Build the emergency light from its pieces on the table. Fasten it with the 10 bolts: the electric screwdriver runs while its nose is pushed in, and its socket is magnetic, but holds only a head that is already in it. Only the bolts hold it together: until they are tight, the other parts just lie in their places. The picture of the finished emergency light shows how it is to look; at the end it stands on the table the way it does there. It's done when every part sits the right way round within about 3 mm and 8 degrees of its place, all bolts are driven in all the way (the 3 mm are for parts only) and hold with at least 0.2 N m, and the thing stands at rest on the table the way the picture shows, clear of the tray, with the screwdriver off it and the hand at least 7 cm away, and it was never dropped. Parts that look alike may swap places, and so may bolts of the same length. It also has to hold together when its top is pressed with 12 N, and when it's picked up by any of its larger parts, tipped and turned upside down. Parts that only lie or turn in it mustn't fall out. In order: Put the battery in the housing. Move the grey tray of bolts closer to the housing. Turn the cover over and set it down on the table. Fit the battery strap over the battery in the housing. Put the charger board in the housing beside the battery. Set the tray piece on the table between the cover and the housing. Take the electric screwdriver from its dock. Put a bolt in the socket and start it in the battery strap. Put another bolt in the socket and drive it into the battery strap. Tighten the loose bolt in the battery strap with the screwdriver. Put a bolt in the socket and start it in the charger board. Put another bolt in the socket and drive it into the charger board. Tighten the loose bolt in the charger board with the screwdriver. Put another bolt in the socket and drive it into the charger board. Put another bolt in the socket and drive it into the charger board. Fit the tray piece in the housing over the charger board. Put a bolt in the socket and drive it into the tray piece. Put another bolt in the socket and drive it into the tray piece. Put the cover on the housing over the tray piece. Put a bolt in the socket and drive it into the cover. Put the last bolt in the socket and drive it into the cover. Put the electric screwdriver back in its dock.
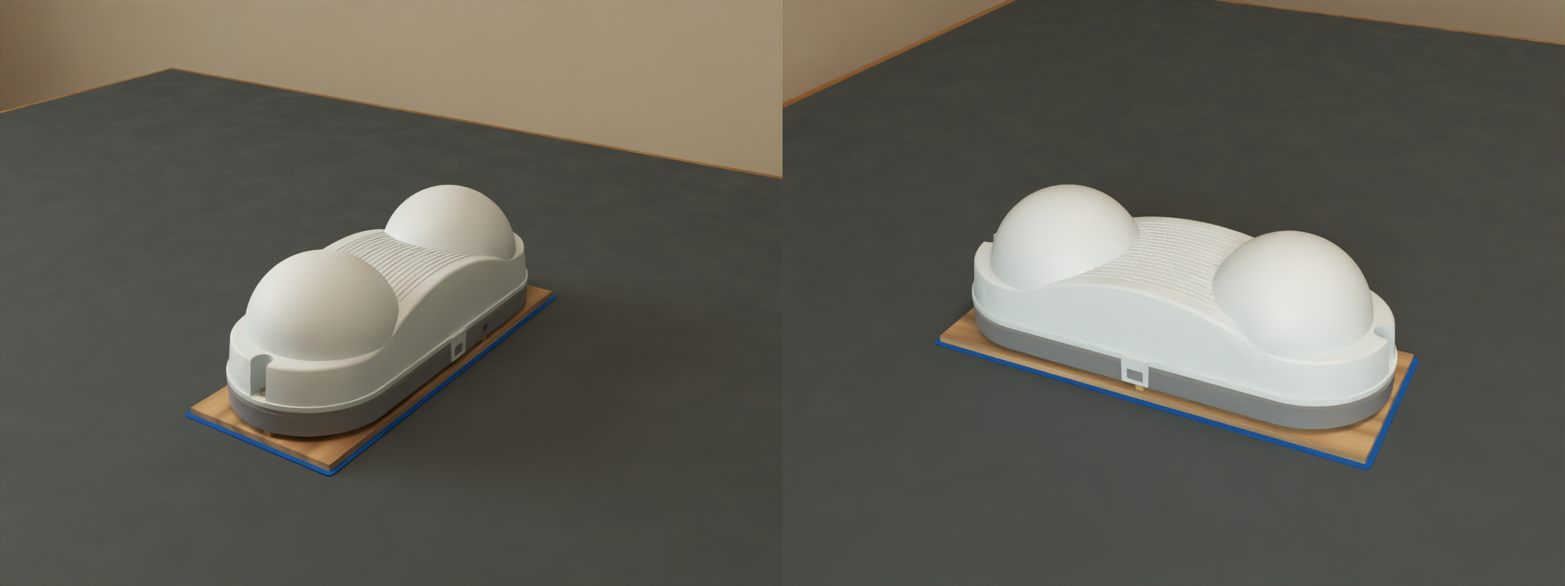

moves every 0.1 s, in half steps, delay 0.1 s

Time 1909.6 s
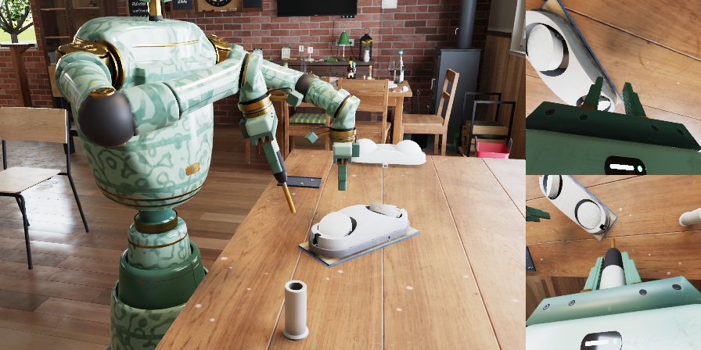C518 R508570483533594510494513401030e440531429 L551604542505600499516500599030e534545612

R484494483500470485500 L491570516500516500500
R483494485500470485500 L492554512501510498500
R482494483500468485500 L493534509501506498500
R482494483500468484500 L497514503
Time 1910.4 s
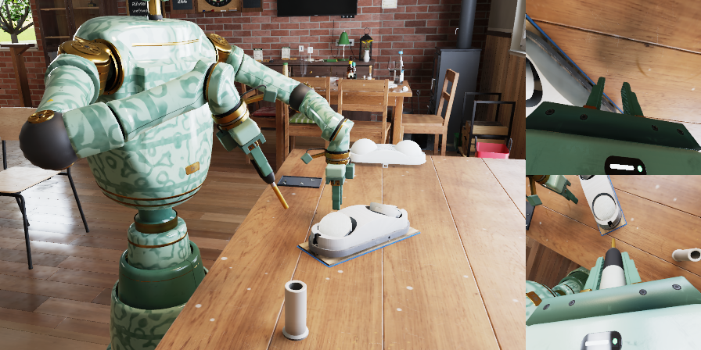C518 R501569476544585529542509410030e418538424 L550619545505600499527499596030e530553615

R483494485501474488500
R486494490500482492500
R491496493500488494500
hold
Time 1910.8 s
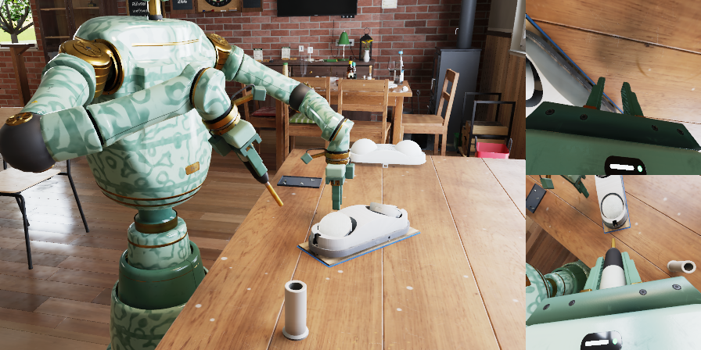C518 R498568473545581537557505418030e411538423 L550619545505600499527499596030e530553615

hold
hold
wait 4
B500501504
B500504515
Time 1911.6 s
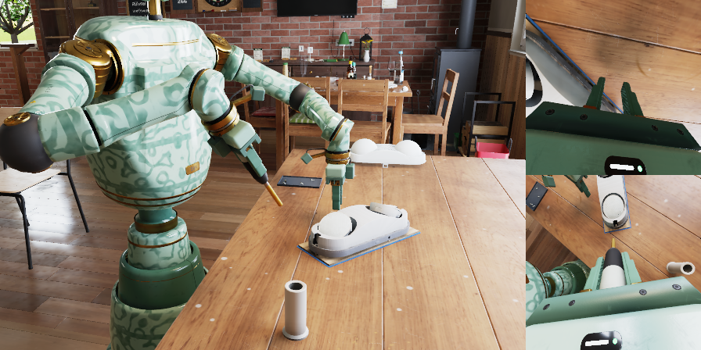C518 R497568473545581538559505419030e410538423 L550619545505600499526499596030e530553615

B499508529
B499512543
B499515554
B498517563
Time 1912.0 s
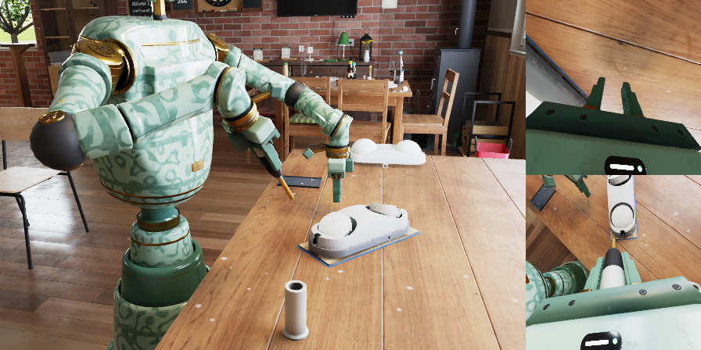C518 R509568488540581543568505427030e429539427 L552619566505600500514499599030e524553633

B498519569
B498520573
B497520574
B497520571
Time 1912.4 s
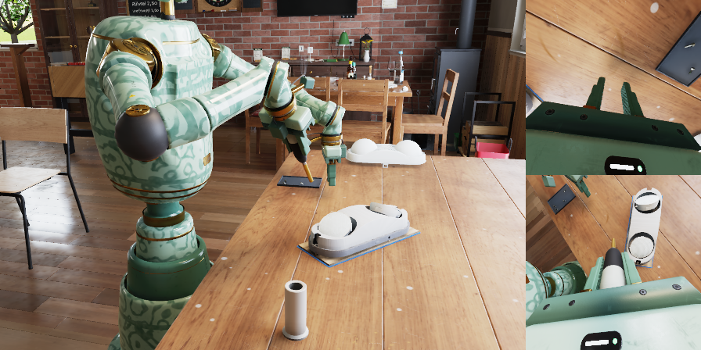C518 R523568513532581550580505441030e451538436 L551619597505600501496499600030e513553654

B498518563
B499515553
B499511542
B499507528
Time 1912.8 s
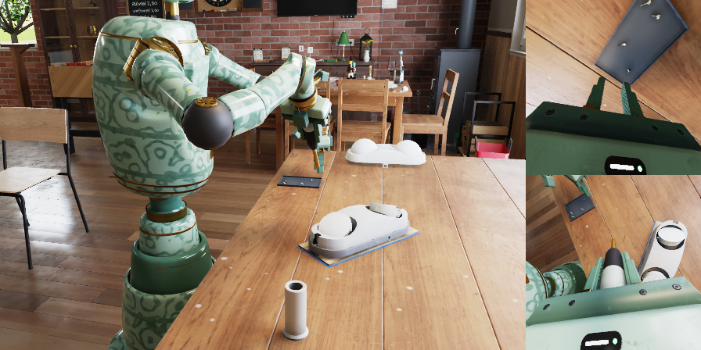C518 R532568539522581555590505456030e476539452 L544619627505600502478499598030e496553678

R497498497502500499500 B500504513
hold
hold
hold
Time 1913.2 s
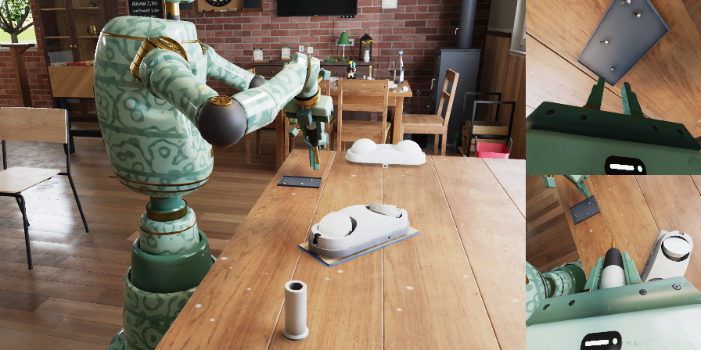C518 R533568544521580556591505459030e482539457 L542619633505600502475499597030e490553683

R498496499
hold
hold
hold
hold
